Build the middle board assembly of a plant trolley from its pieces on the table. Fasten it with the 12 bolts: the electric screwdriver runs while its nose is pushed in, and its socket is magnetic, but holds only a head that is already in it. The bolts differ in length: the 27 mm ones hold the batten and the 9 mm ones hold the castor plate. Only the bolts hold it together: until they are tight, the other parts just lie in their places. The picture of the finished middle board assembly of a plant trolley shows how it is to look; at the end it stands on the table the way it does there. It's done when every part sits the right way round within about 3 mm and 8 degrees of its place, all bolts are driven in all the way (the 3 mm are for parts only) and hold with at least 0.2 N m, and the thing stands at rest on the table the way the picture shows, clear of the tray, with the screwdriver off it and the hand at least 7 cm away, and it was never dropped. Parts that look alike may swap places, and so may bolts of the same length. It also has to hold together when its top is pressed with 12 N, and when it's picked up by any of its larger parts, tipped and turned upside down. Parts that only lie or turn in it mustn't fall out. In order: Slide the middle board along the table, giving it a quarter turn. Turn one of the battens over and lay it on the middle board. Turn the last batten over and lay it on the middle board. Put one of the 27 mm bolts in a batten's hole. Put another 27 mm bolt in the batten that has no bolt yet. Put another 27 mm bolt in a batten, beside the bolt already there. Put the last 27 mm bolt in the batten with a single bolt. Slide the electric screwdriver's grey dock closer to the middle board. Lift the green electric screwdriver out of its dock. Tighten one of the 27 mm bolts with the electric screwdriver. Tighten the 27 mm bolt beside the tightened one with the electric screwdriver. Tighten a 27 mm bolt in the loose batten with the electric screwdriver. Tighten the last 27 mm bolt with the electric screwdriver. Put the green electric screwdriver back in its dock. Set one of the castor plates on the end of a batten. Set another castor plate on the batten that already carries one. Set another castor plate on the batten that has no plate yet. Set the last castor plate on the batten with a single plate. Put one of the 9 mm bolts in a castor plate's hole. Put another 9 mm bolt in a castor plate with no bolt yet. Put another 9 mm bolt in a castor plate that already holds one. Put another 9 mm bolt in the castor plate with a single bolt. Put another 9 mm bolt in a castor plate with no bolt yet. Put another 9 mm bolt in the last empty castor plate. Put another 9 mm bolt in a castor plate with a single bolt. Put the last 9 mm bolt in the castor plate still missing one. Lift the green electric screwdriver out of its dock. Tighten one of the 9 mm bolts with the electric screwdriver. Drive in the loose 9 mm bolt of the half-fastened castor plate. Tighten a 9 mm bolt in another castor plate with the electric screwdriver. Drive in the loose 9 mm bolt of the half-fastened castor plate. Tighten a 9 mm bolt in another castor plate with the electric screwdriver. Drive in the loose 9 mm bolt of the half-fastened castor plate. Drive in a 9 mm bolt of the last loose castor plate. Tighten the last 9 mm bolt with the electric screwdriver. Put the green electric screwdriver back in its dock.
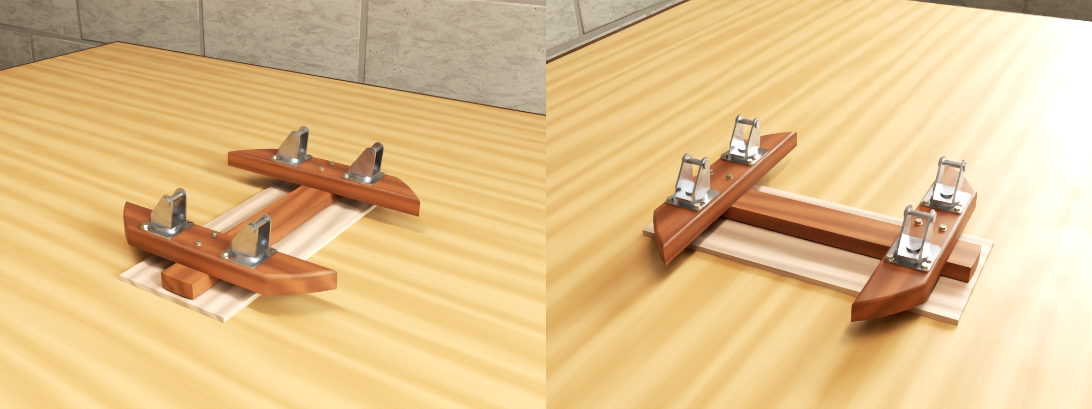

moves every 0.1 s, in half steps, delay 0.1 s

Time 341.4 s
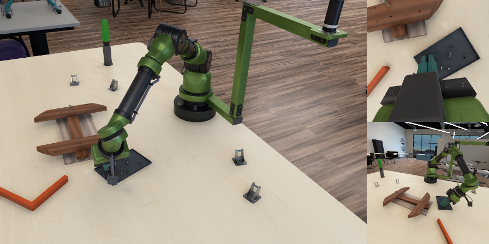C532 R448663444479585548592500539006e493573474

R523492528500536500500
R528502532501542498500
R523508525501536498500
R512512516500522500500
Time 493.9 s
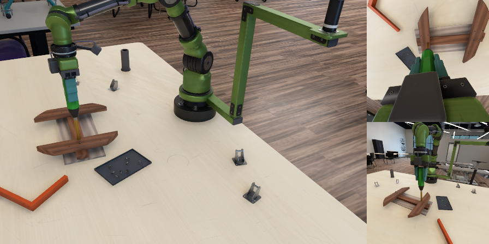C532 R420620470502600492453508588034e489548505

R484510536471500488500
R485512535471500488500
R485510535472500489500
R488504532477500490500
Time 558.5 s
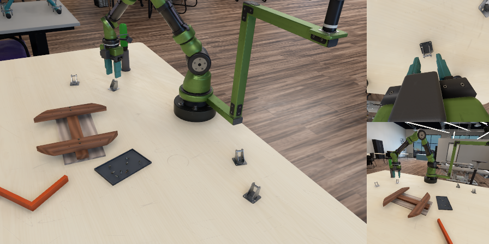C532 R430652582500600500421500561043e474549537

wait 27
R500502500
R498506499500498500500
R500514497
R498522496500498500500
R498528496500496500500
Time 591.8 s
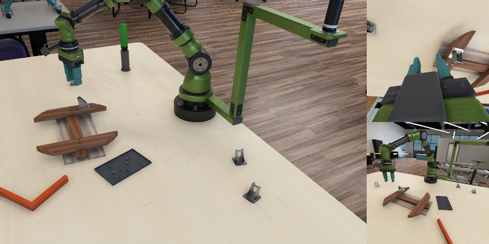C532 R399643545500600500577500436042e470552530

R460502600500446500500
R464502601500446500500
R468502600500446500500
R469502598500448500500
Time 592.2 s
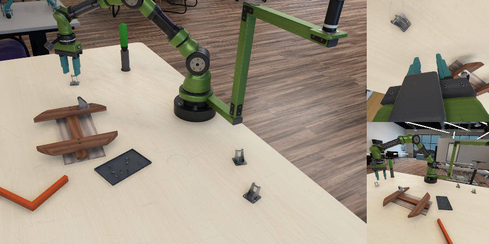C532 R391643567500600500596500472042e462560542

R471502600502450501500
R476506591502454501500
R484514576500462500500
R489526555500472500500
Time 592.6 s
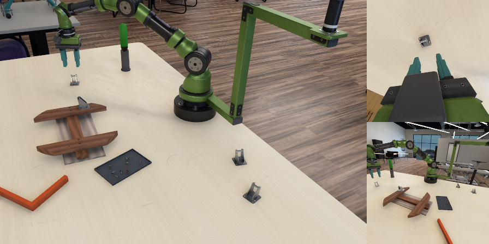C532 R385644587500600500600500508042e456571555

R492536536502482501500
R494534519502490501500
R498526509
R499514502
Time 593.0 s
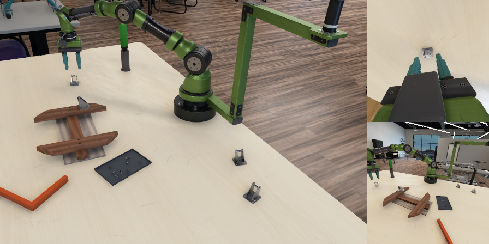C532 R384651594500600500598500520042e453578561

hold
hold
R500500500
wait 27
R500504500
R500510497
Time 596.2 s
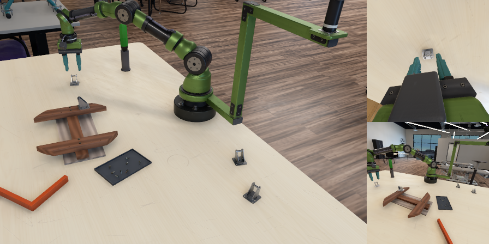C532 R384652594500600500598500520042e453579561

R500518494500502500500
R500526494500504500500
R498530496500504500500
R498530496
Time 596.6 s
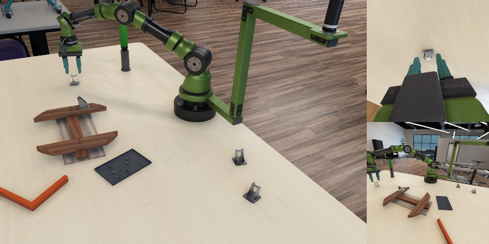C532 R384656593500600500598500518042e452580561

R500524497500502500500
R501514498
R500506500
hold
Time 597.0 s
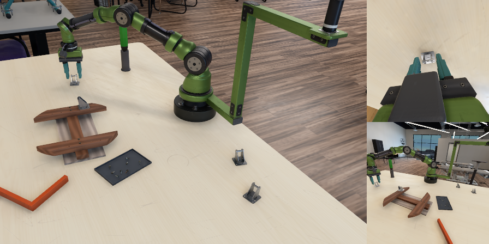C532 R384661593500600500599500517042e451582561

hold
R500500500499500502460
R500500500499500502460
R502500501500500500460
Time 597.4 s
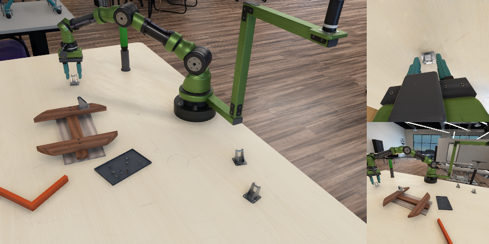C532 R384662593499600500599501517042e451582561

hold
R500500500500500500466
hold
hold
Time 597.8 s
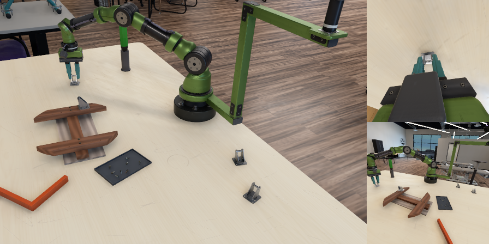C532 R384662593499600500599501517024e451581561

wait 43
R500496500
R500488500
R498476496500498500500
R499464486500492500500
R497460470500480500500
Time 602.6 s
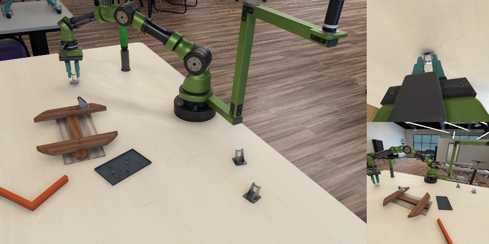C532 R384659592499600500599501517024e452580560

R495464451501468498500
R496472429501458498500
R496478411501446498500
R496482398498438499500
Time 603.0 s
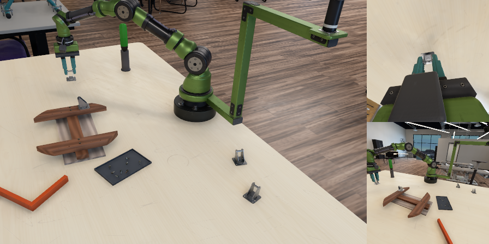C532 R383651582500600501592500539024e454574555

R500482394498436499500e512470468
R502482392500436500500
R503482394501434498500
R505482395500434497500
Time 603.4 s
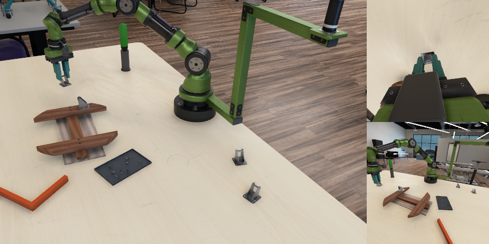C532 R383647559500600501564500577024e456567547

R508484397498436499500
R508484397500436500500
R508486397500434500500
R509488402500436497500
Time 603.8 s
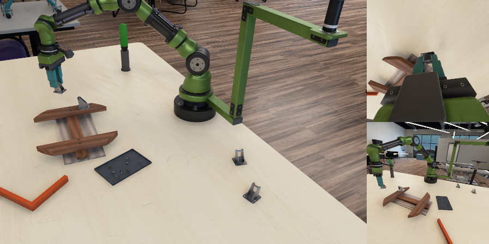C532 R384644536500600501518499598024e458564539

R511492411500444497500
R512500426500452500500
R510510440500462500500
R506520457500472500500
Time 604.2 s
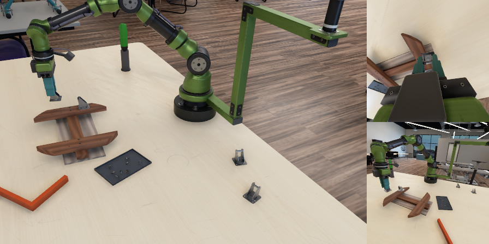C532 R386642517500600502475499597024e459563533

R504528474500484500500
R502526489500492500500
R501520496
R500512500
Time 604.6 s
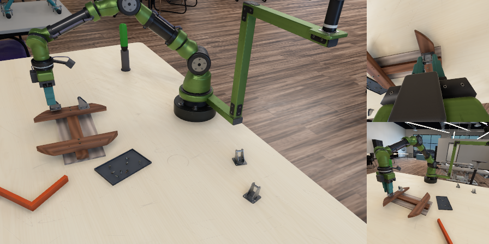C532 R387648510500600502461498592024e457565530

hold
hold
hold
hold
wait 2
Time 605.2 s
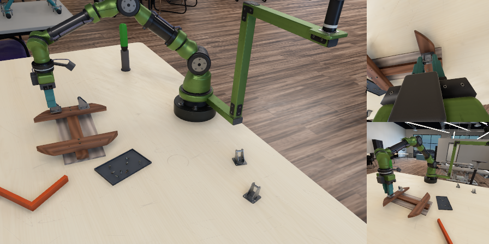C532 R387649510500600502461498592024e457565530

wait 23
R500502500
R501504498
R503506500
R502504501502498501500
R502504501
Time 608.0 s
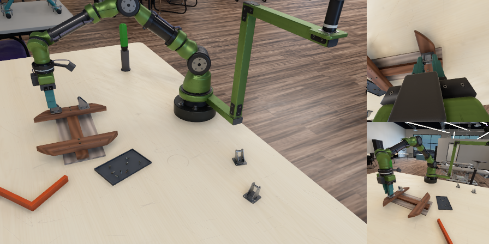C532 R387650510500600502461498592024e457565530

R500502500
hold
R498500499
hold
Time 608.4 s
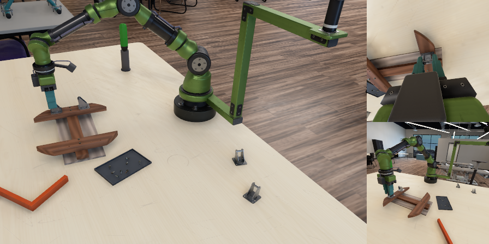C532 R388650510500600502460498592024e457565530

hold
R501500498
R503500500
hold
R502500501
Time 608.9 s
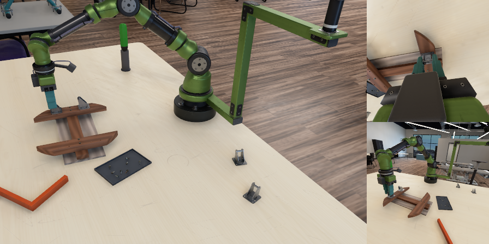C532 R388650510499600503460497592024e457565530

R500502503
hold
R499502502
R497500500
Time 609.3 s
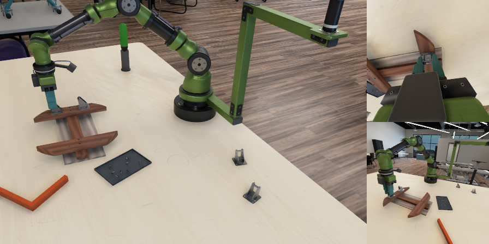C532 R388651510499600502460498592024e457565530

R500500500
R501500498
hold
hold
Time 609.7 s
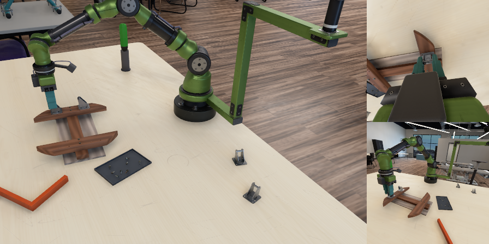C532 R388651510499600502460498592024e457565530

hold
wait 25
R500502500498502499514
hold
hold
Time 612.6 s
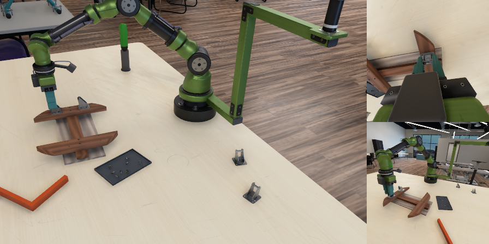C532 R387651510500600502460498592024e457565530

hold
hold
R500500500
hold
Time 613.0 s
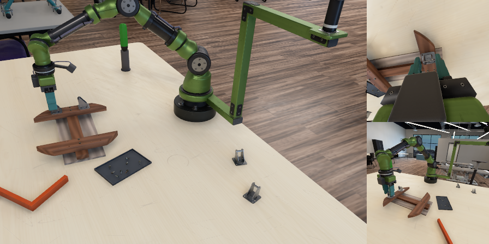C532 R388651510500600502461498592038e457565530

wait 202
R500498500
R500492500
R500482500
R507470495501498498500
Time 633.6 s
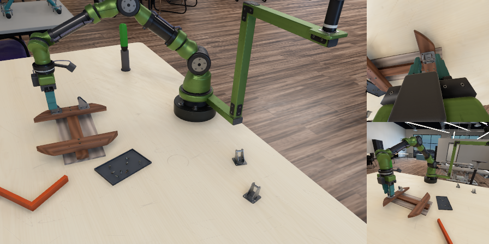C532 R388650510500600502461498592038e457565530

R515460486501494498504
R529464467500490500500e521476497
R546478450500486497500
R561490439501482496500
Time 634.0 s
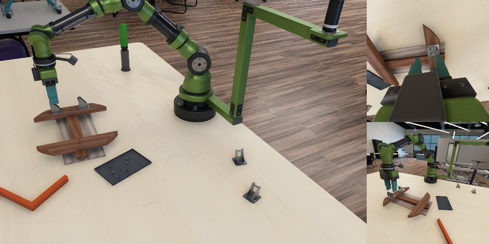C532 R392642505500600502456498590042e460561530

R572498433501480496500
R579502434501480496500
R584504435501478496500
R585504436501478496500
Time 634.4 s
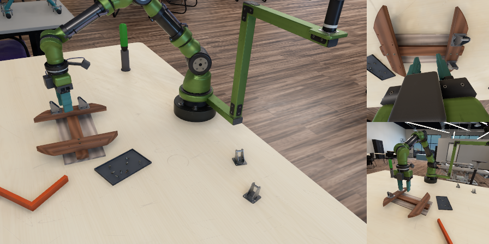C532 R409642491503600504443499582042e467555526

R585502439501478496500
R587502443501480496500
R589502448501480496500
R592502453501478496500
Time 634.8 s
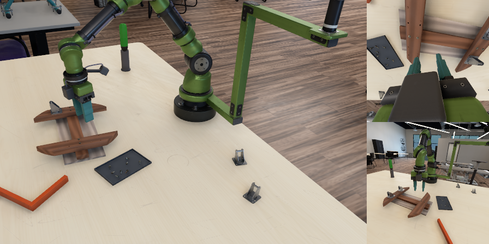C532 R428643478505600505430500572042e475550522

R595502456501478496500
R595502459501478496500
R595502461503478497500
R595502461503478497500
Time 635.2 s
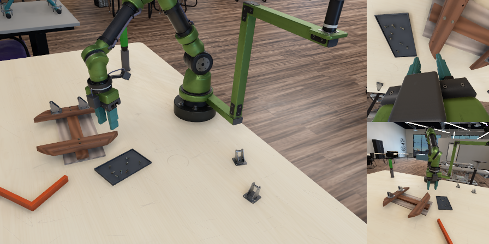C532 R448643468506600507419501559042e482546519

R595500461504478495500
R597500465504478495500
R599502472503478497500e518496489
R601504477503478497500
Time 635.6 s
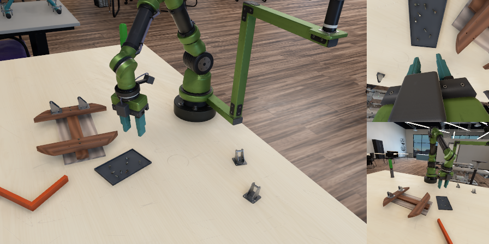C532 R470643460507599511410501544042e488544515

R599502478504478498500
R602500481504478498500
R602502484504478498500
R601502485504478498500
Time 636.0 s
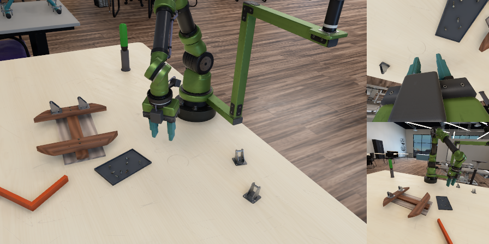C532 R492644456506599515404501528042e493544512

R598500488504476498500
R600500492504476498500
R602502496504476498500
R603502500504476498500
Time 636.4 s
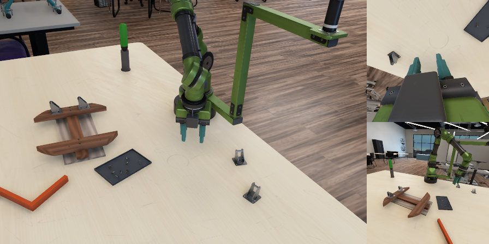C532 R515644454503598519401501511042e498544506

R604500503506474500500
R604502503506474500500
R600504505504476501500
R586510509503478500500
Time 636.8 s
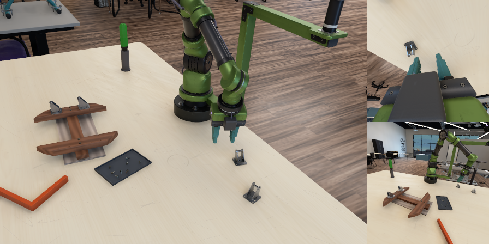C532 R537644454499597524400501491042e503547498

R568518514503482500500
R546528514503488500500
R528534511500492500500
R512530508500496500500
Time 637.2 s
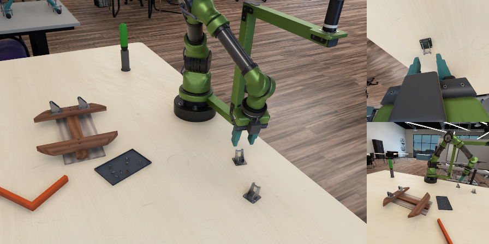C532 R551649457495597525402500479042e509551491

R503520505
R500510503
hold
hold
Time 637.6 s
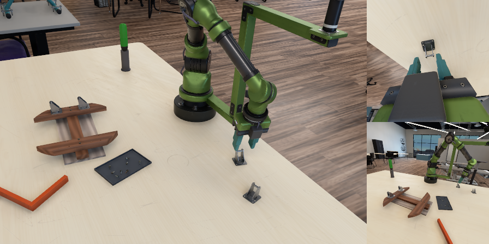C532 R552653458495597525402500478042e510552488

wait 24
R498502499
R497506500
R496514502
R495526503
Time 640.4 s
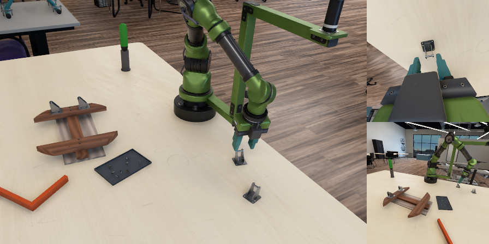C532 R551654458495597525402500478042e510553488

R496532505
R496530505e492514485
R496524505
R497516503
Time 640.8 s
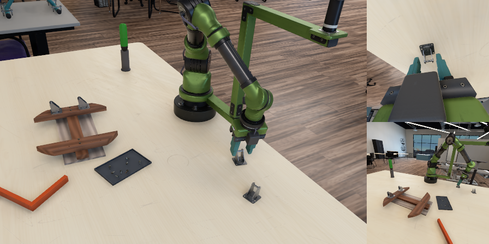C532 R550660459495597525402500478042e509555485

R499508502
R500504500
hold
hold
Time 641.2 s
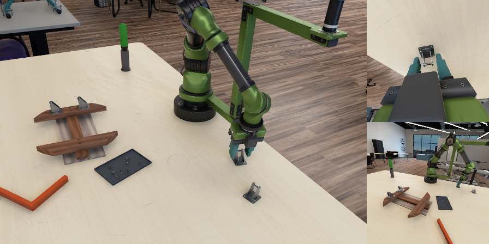C532 R550662459495597525402500478042e508556484

R500500500500500500460
R500500500500500500460
R500500500500500500460
R500500500500500500462
hold
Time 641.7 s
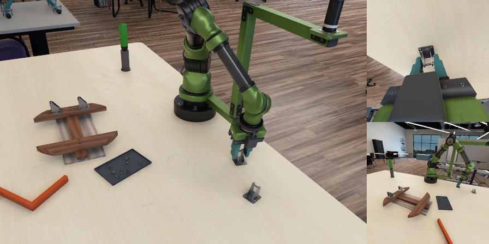C532 R550662459495597525402500478025e509556484

hold
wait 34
R500496500
R500490500
R498482499498498499500
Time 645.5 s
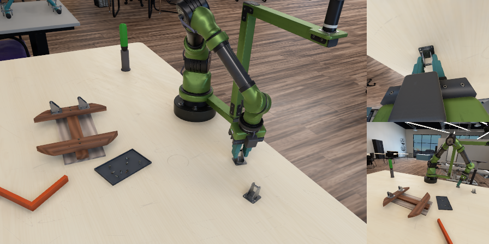C532 R550662459495597525402500478024e509556484

R491470495500496497500
R479464487498490496500
R462466477497482492500
R446470468494474489500
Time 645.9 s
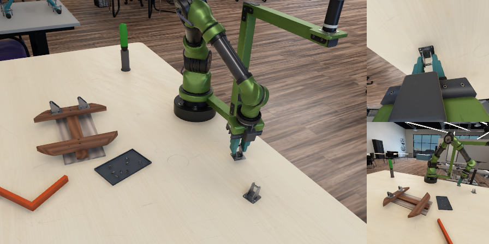C532 R547655457496597523404503472024e507553488

R428478461491466486500
R417486459488460487500
R408490462488458489500
R403490468488456492500
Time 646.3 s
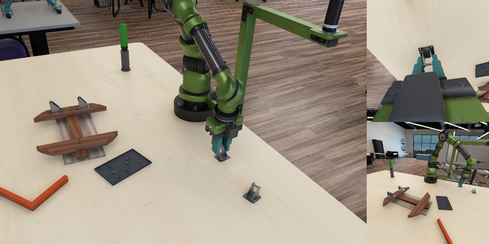C532 R530651449501599516415509448024e498551494

R399490475486456495500
R398488485486458498500e457496542
R399486491487458499500
R398488495490458502500
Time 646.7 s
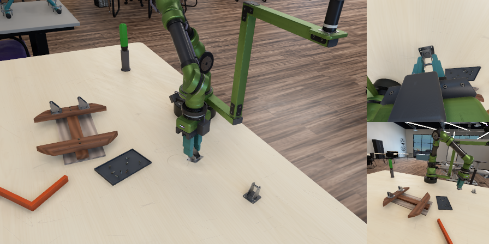C532 R508648444501600505437505423024e488550502

R394490500490458505500
R391492506492458506500
R395490514492460509500
R398488519494460510500
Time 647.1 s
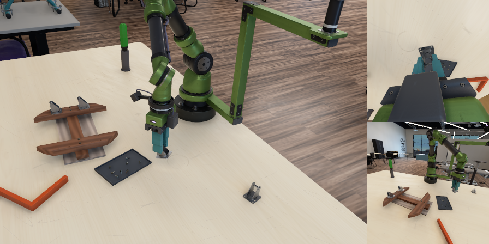C532 R485646445497600498464497407024e481549511

R400486526495460512500
R399488533497460513500
R402492539498460514500
R404492543501462514500
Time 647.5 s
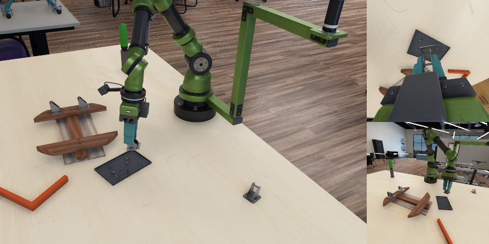C532 R462644451489599492494491401024e478548521

R405490547502464515500
R411490550505464515500e490502542
R422496549505468515500
R436504545505474512500
